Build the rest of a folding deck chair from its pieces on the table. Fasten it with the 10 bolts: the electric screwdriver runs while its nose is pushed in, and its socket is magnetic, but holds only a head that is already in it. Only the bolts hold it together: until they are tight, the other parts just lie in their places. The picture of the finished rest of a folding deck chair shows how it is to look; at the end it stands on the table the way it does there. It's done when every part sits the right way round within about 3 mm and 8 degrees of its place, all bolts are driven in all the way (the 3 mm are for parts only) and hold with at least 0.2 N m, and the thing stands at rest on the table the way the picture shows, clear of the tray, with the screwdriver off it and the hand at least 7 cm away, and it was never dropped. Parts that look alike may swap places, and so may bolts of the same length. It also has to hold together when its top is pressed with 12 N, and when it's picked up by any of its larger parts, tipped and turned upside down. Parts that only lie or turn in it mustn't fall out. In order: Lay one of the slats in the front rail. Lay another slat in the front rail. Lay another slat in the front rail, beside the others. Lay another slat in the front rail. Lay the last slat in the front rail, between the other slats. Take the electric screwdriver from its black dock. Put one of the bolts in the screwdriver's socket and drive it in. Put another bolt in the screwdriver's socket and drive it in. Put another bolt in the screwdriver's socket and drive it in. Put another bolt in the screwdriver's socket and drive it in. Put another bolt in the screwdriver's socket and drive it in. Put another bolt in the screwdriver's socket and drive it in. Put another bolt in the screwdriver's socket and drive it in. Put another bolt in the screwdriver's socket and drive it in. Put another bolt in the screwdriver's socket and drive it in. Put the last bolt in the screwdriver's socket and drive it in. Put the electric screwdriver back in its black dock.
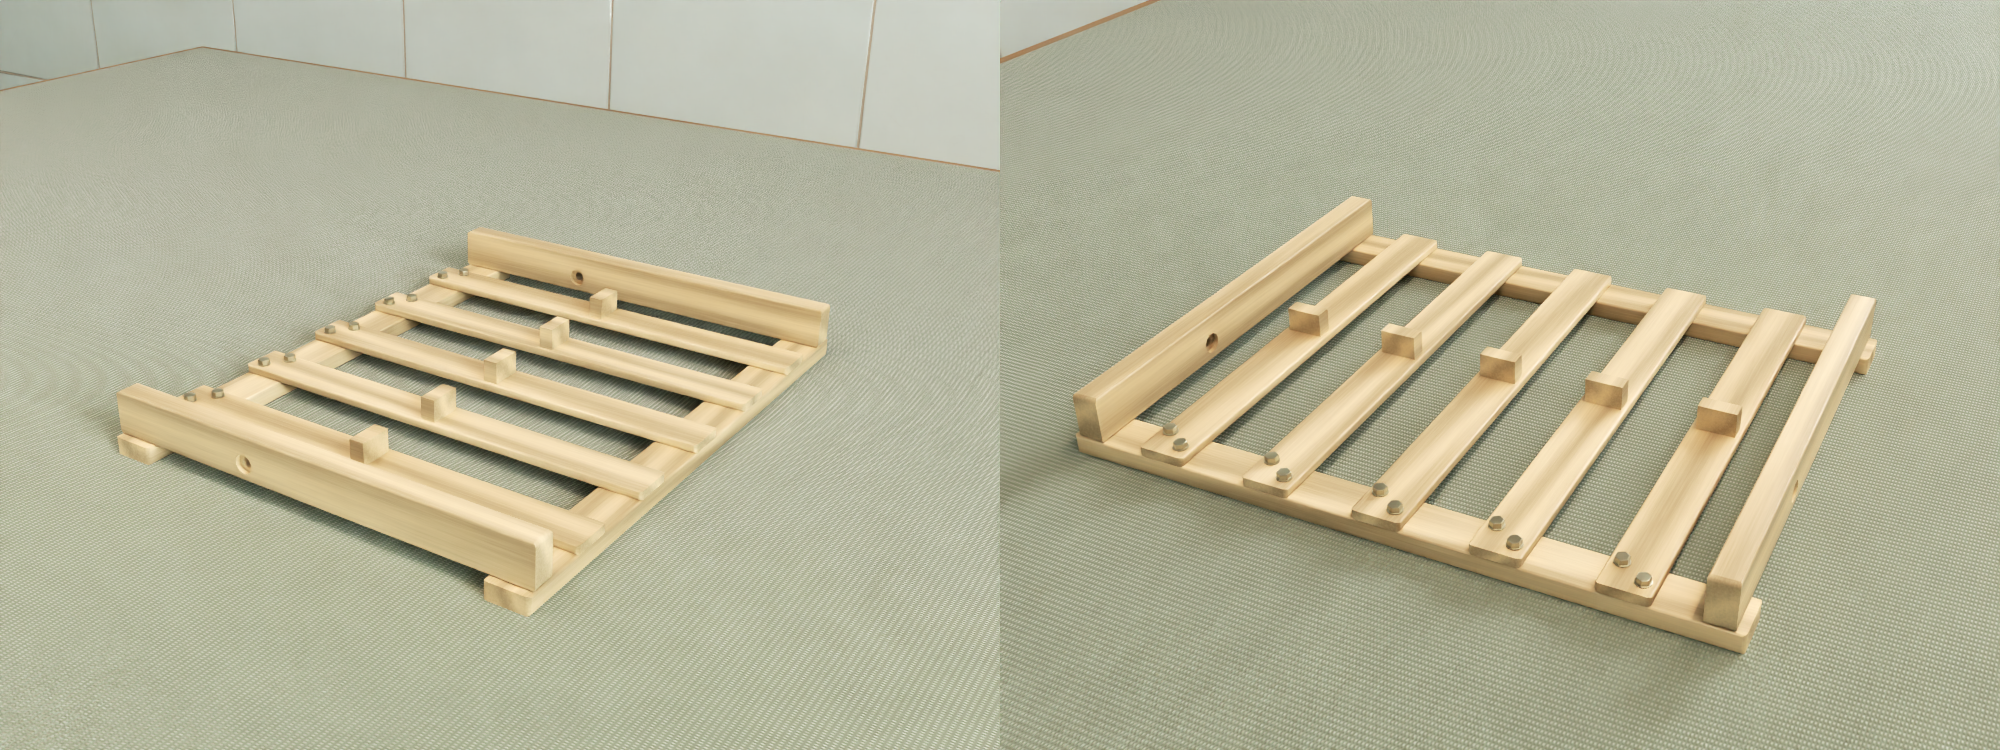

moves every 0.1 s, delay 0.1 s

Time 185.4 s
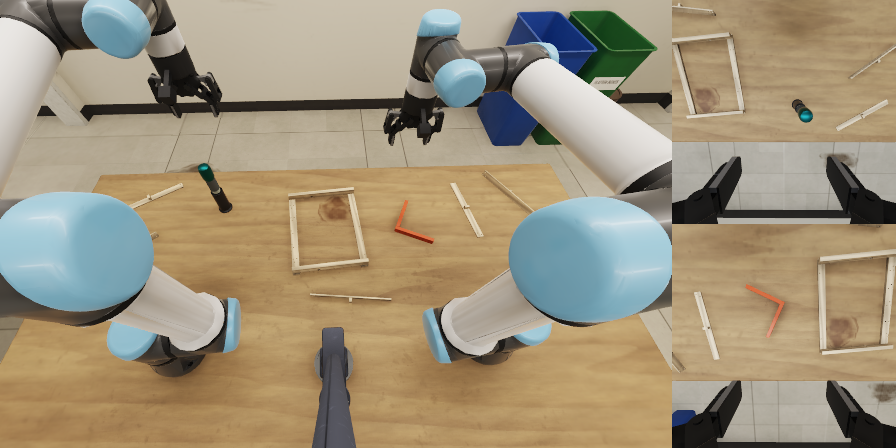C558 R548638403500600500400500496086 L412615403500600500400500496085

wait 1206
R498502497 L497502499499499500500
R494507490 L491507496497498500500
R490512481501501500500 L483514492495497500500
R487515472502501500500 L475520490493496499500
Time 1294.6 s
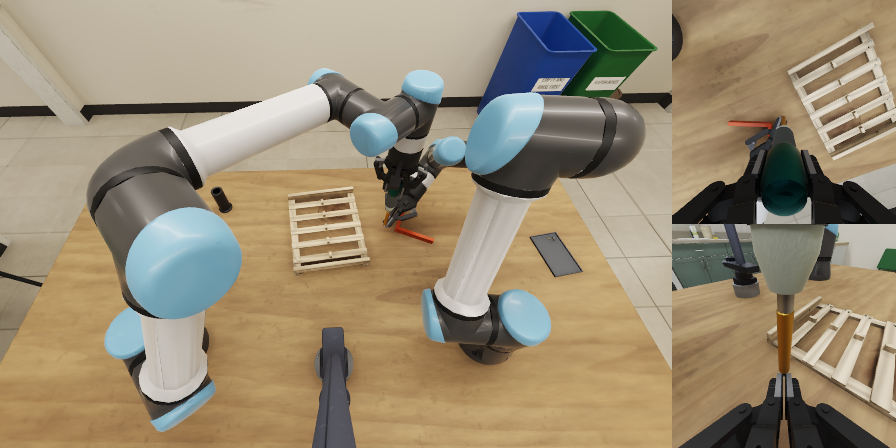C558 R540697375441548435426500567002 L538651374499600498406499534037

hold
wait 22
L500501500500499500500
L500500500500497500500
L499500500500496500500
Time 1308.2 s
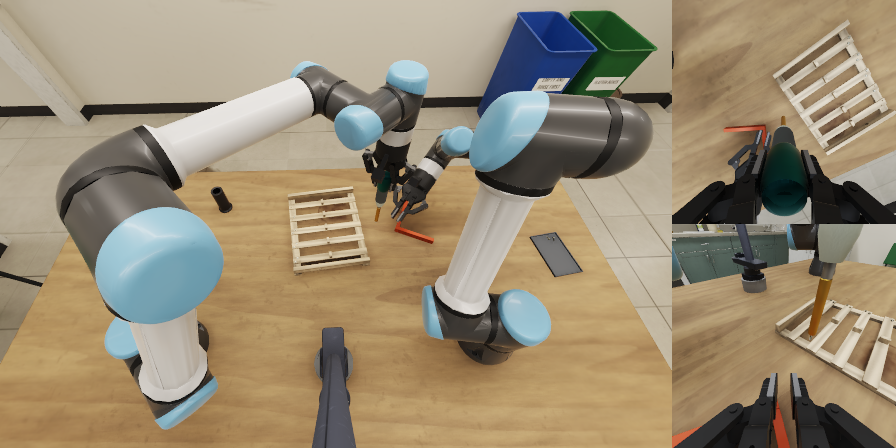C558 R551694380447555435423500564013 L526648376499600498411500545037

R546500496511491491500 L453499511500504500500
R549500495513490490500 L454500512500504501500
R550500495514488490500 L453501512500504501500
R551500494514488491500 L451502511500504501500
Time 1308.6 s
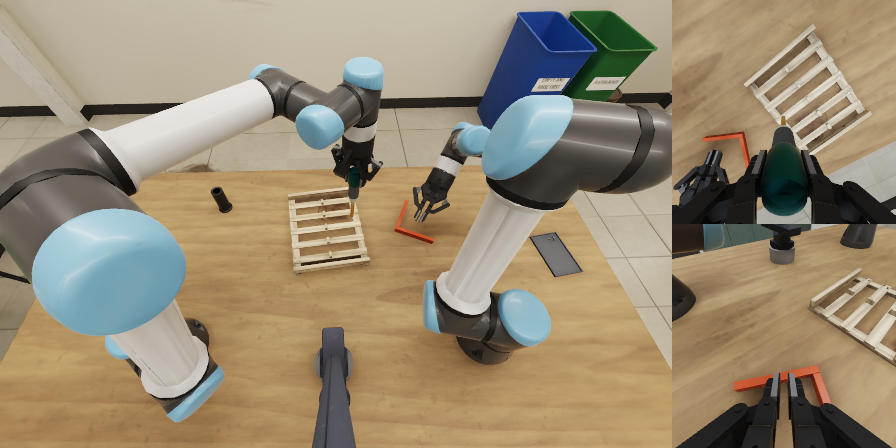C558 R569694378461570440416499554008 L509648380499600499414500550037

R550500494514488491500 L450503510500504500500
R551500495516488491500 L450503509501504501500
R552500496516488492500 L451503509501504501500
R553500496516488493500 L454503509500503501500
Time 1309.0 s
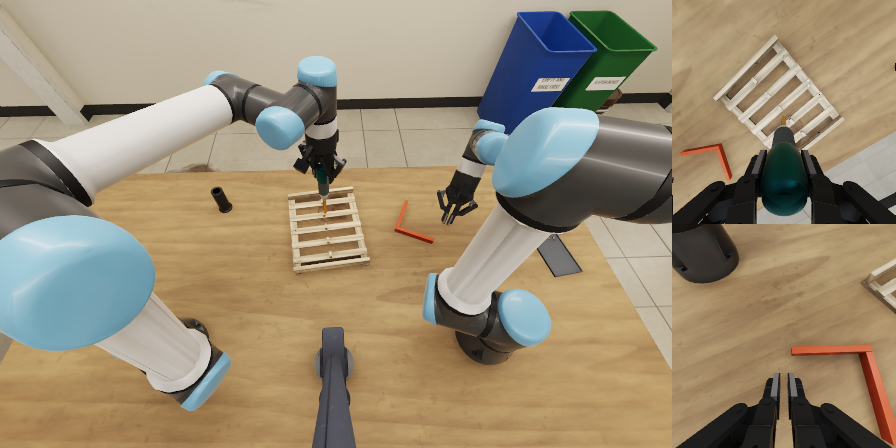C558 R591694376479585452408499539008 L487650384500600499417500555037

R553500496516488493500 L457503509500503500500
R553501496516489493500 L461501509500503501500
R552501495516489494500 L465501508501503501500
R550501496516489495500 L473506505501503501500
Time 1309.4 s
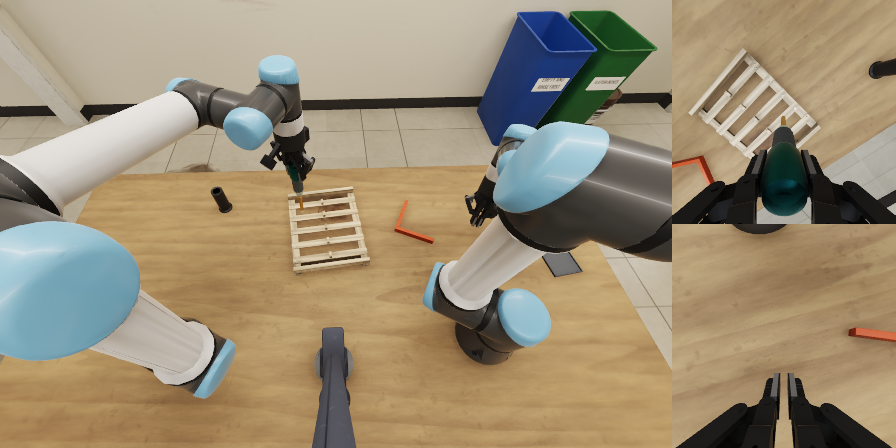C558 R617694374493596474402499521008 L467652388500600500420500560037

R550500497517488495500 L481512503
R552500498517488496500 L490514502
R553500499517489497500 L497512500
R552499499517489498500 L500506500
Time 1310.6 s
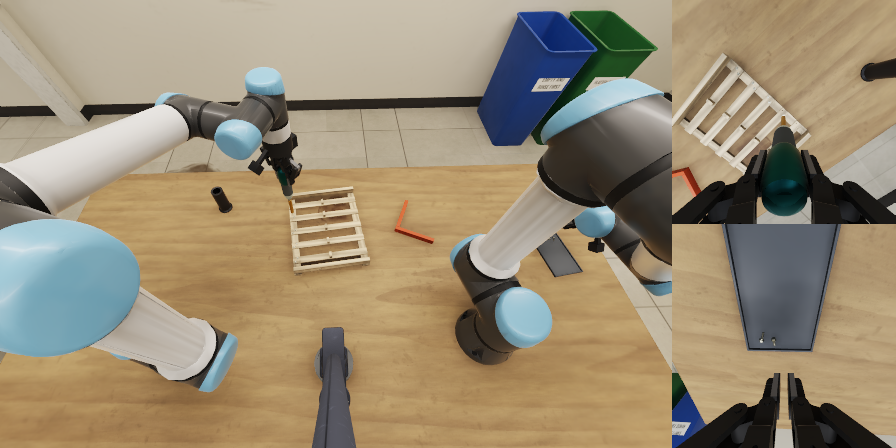C558 R675697372491592537403499477008 L462658389500600500421500561037

R503513499502499500500
R500507500
hold
hold
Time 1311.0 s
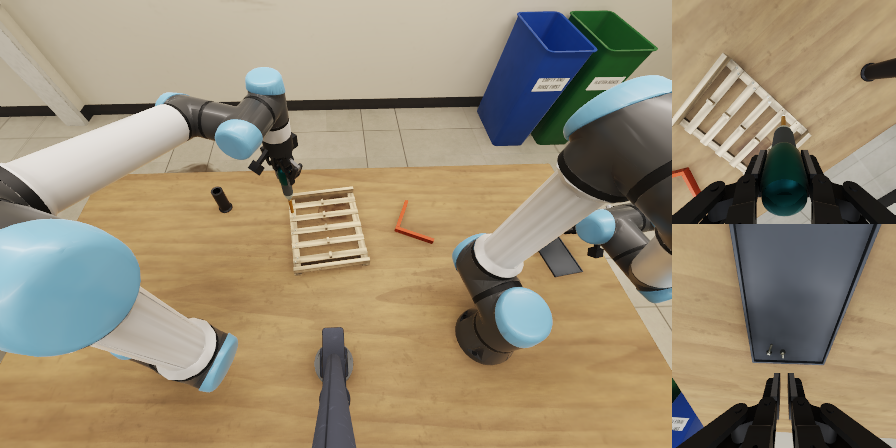C558 R677701372490591539403500476008 L462658389499600500421499561037

R499500500
hold
hold
hold
hold
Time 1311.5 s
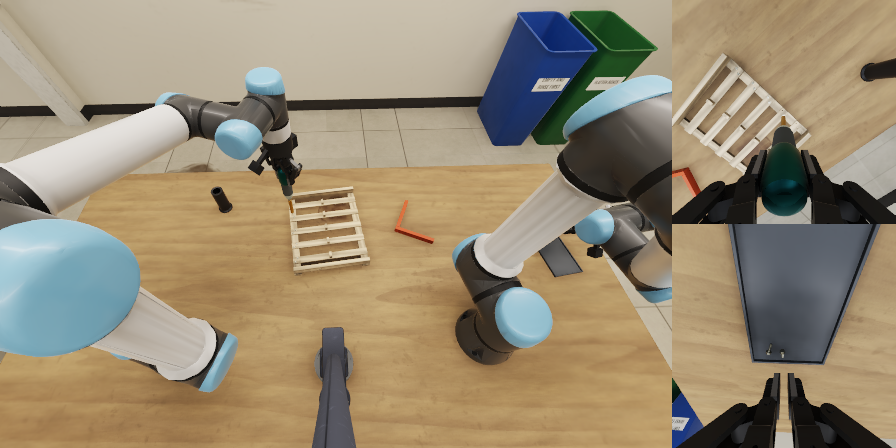C558 R677701372490591539403500476008 L462658389499600500421499561037

hold
hold
hold
hold
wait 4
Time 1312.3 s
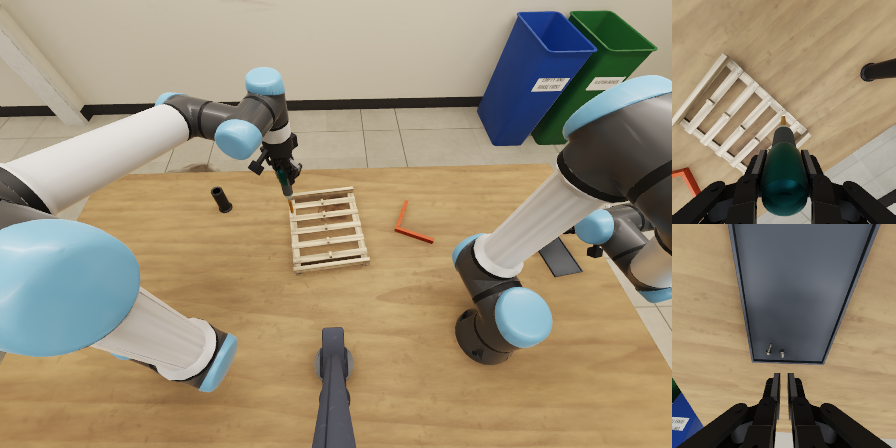C558 R677701372490591539403500476008 L462658389499600500421499561037

hold
hold
hold
hold
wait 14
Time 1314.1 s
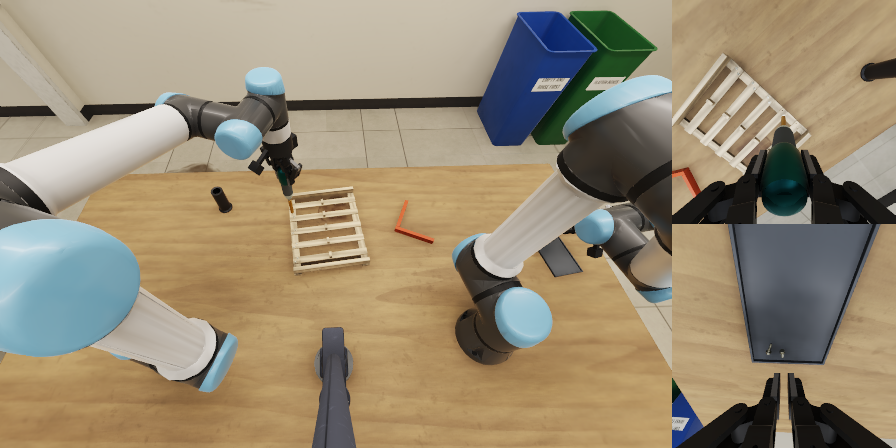C558 R677701372490591539403500476008 L462658389499600500421499561037

hold
hold
hold
hold
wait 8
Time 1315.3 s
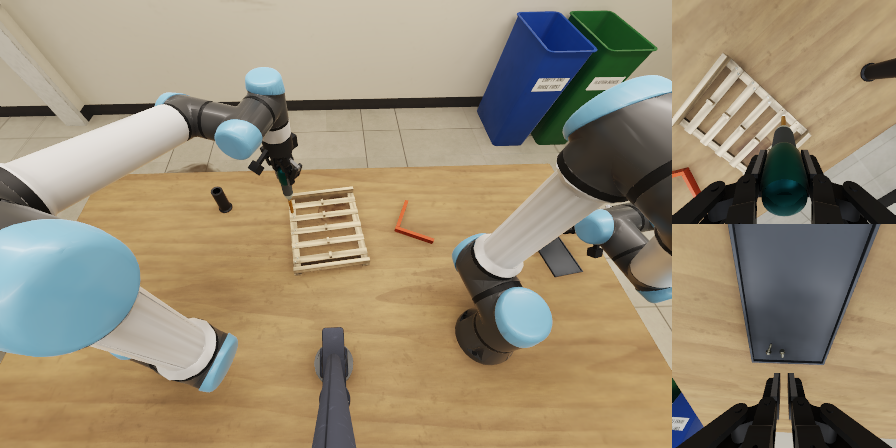C558 R677701372490591539403500476008 L462658389499600500421499561037

hold
hold
hold
hold
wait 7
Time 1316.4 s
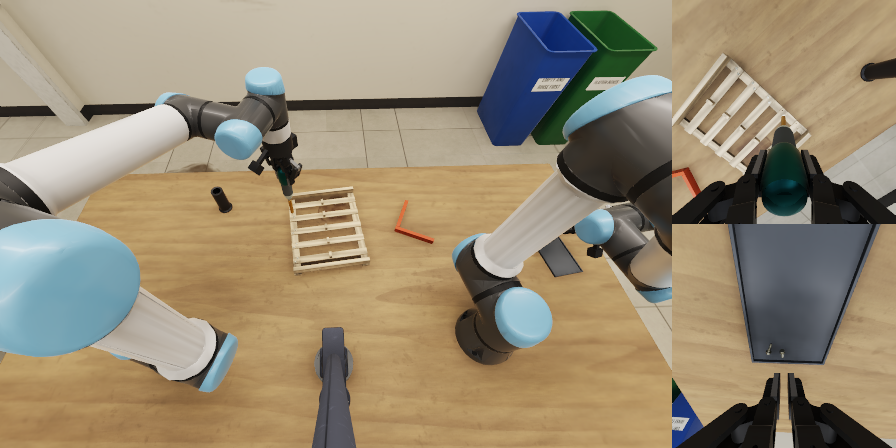C558 R677701372490591539403500476008 L462658389499600500421499561037

hold
hold
hold
hold
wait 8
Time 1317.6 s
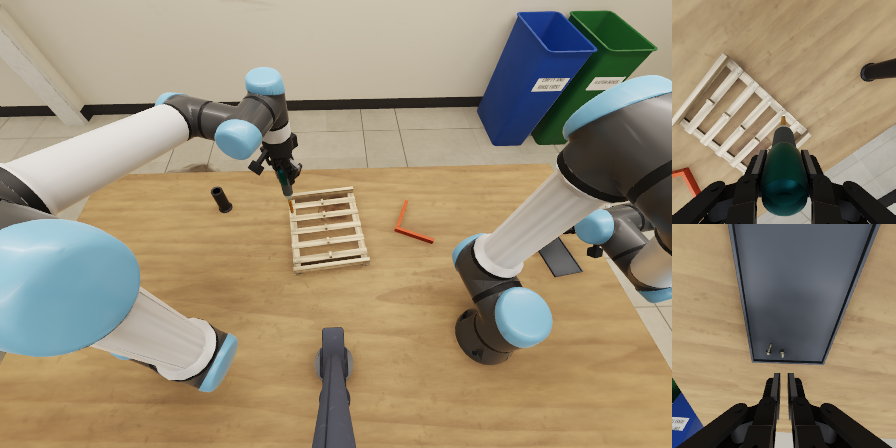C558 R677701372490591539403500476008 L462658389499600500421499561037

hold
hold
hold
hold
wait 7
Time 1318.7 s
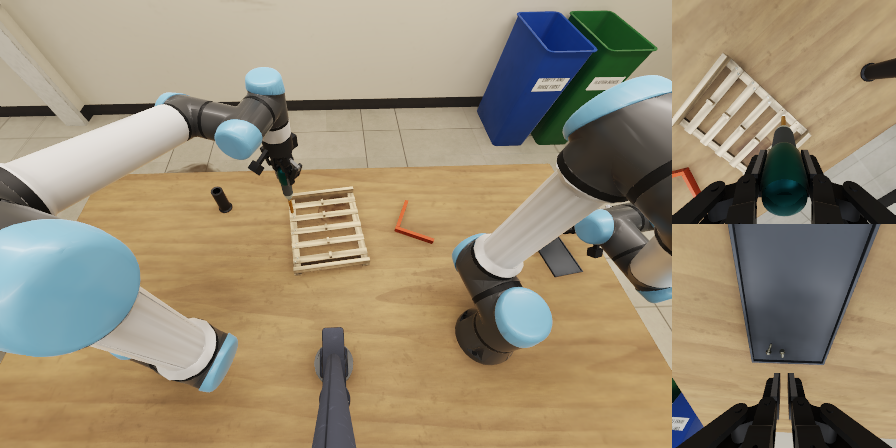C558 R677701372490591539403500476008 L462658389499600500421499561037

hold
hold
hold
hold
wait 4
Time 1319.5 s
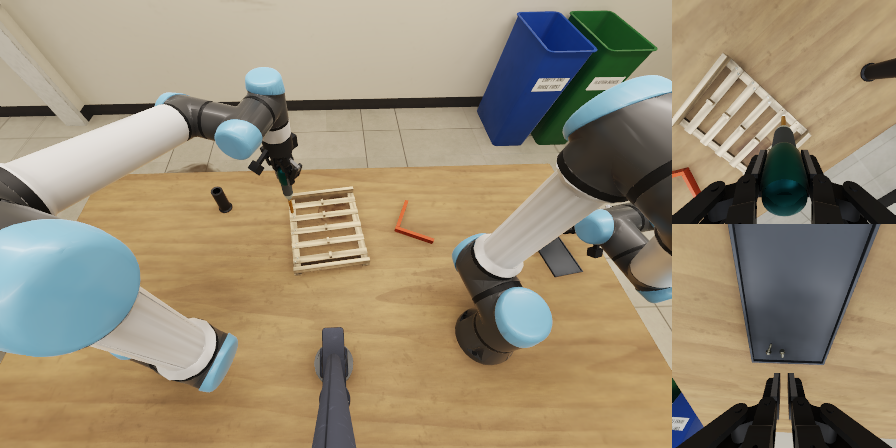C558 R677701372490591539403500476008 L462658389499600500421499561037

hold
hold
hold
hold
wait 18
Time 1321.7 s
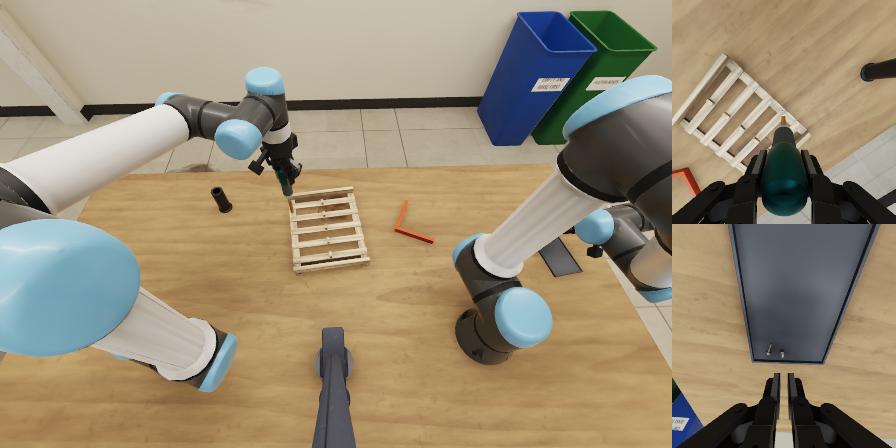C558 R677701372490591539403500476008 L462658389499600500421499561037

hold
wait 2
L500500499
R501502500 L499502498
R501504500 L499503497
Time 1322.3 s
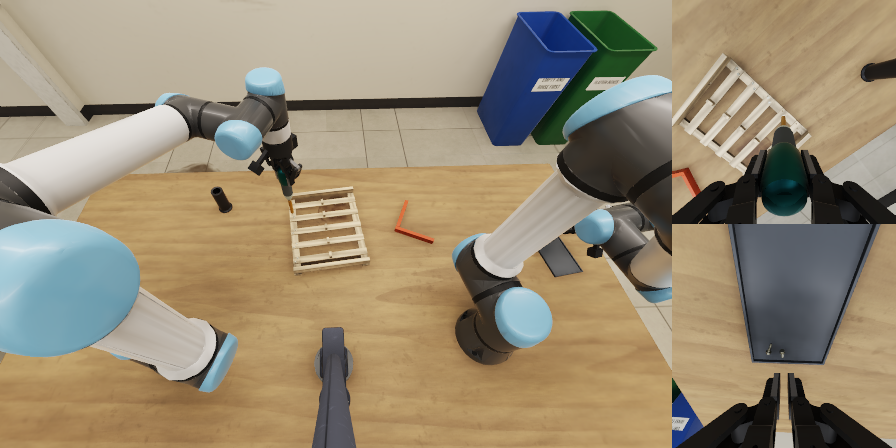C558 R677701372490591539403500476008 L462658389499600500421499561037

R501505500 L498503496
R501504500500499500500 L498504496
R501504500 L499504497
R500505500 L499504498
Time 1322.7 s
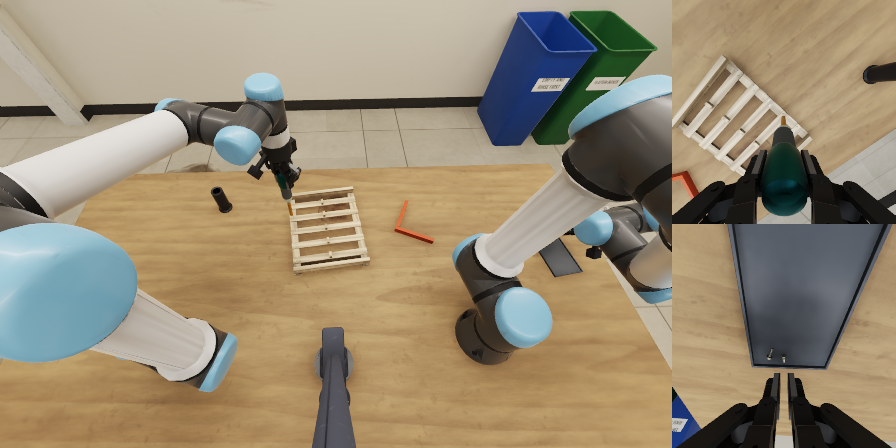C558 R677703372490591539403500475008 L461660387499600500421499561037

R500506500 L499503498
R500505500 L499503498
R500504500 L499503499
R501504500 L500502500
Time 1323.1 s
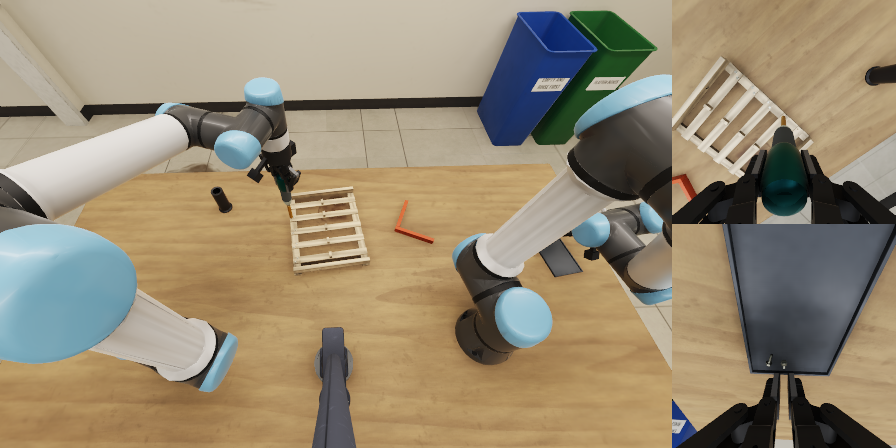C558 R677705372490591539403500475008 L460662386499600500421500561037

R501504500 L500502500
R500503500
R500502500 L500500500
R500502500
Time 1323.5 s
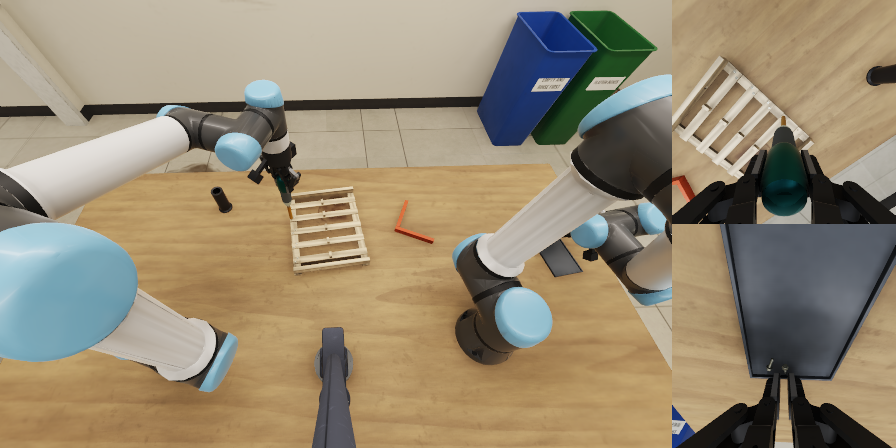C558 R678707372490591539403500475008 L460663386499600500421499561037

hold
R500501500
R500501500
R500502500
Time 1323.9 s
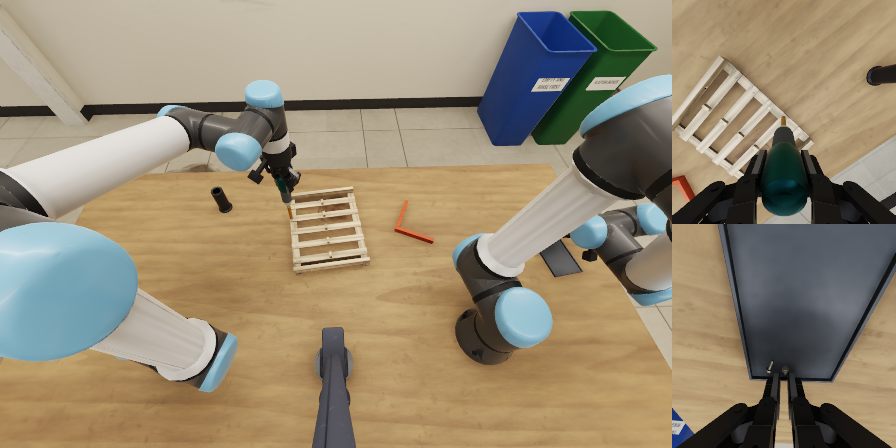C558 R678707372490591539403500475008 L460663386499600500421499561037

R500502500
R500500500
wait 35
L500500501
L500501501
L500501500
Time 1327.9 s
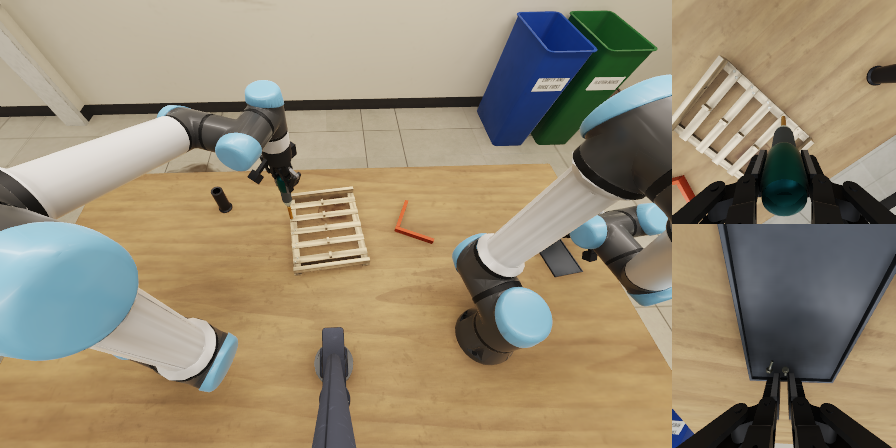C558 R678708372490591539403500475008 L460663386499600500421499561037

L500501500
L500501500
L500501500
L500501500
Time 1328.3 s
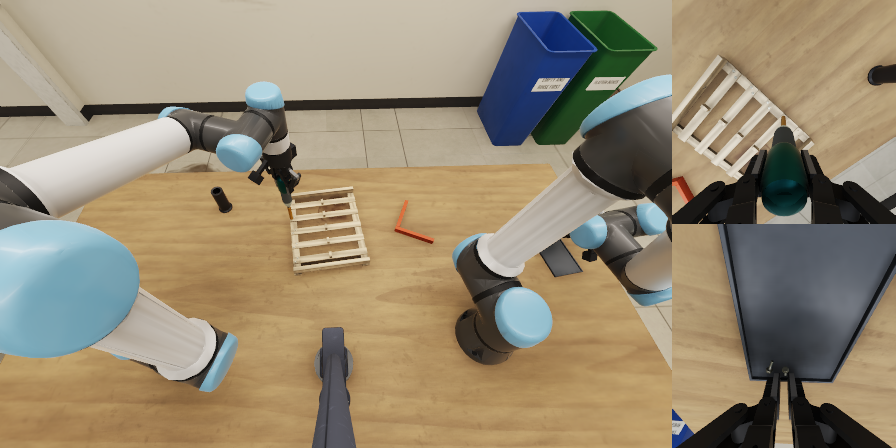C558 R678707372490591539403500475008 L460664386499600500421500561037

hold
L500501500
hold
L500501500
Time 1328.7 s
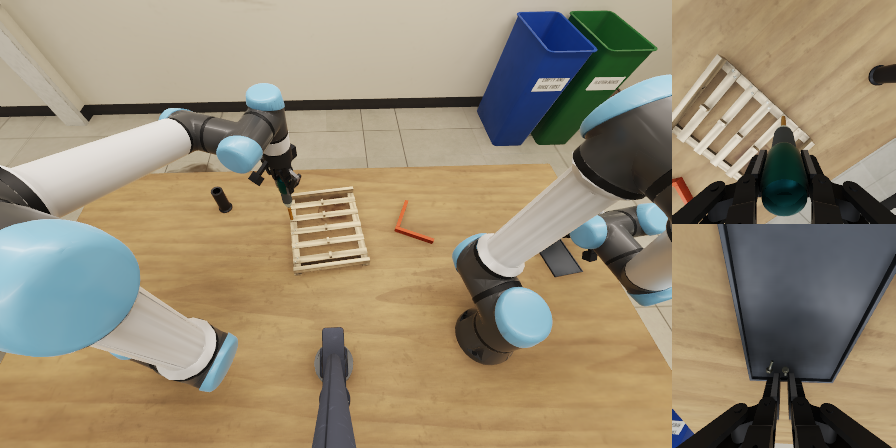C558 R678708372490591539403500475008 L460665386499600500421500561037

L500501500
L500501500
hold
hold
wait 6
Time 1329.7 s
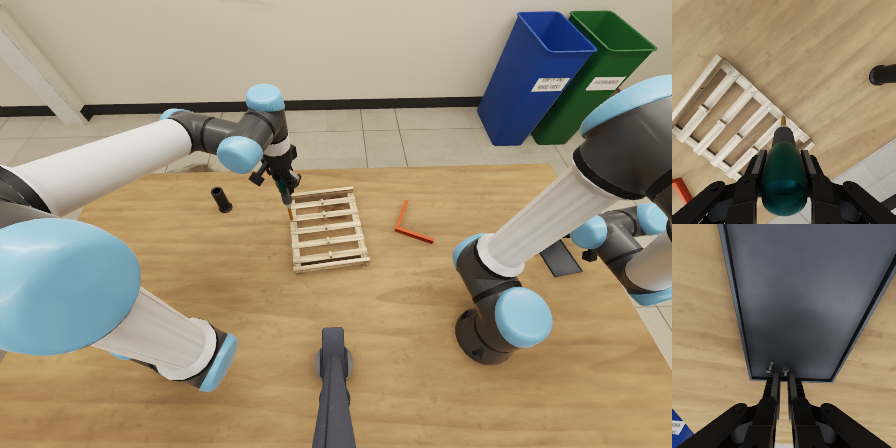C558 R678707372490591539403500475008 L460665386499600500421500561037

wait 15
L500502500
L500503500
L500503500
hold
hold
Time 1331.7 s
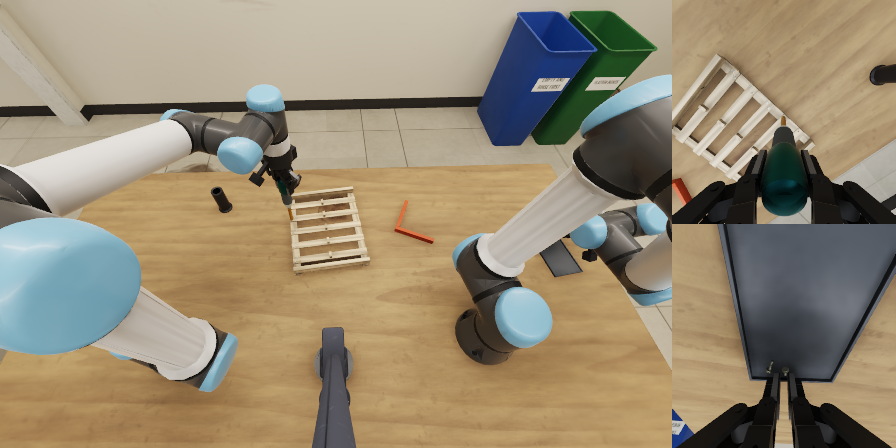C558 R678707372490591539403500475008 L460666387499600500421500561037

hold
hold
L500502500
hold
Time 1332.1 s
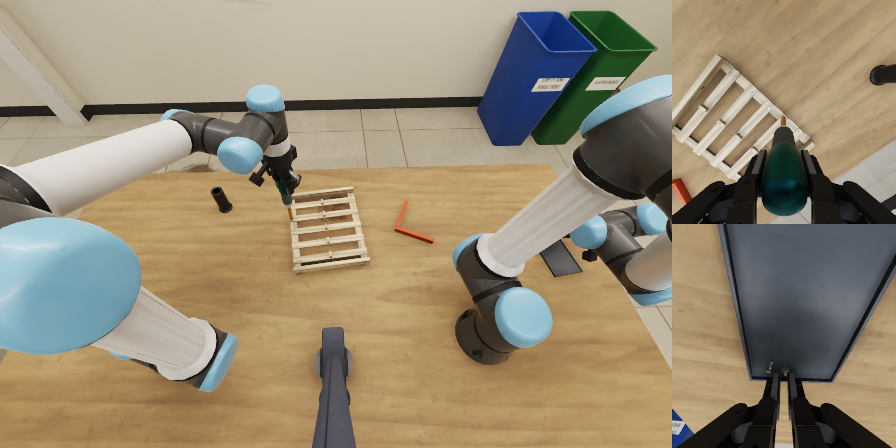C558 R678707372490591539403500475008 L460666386499600500421500561037

L500503500
hold
R499500500500500500492 L500503500
hold
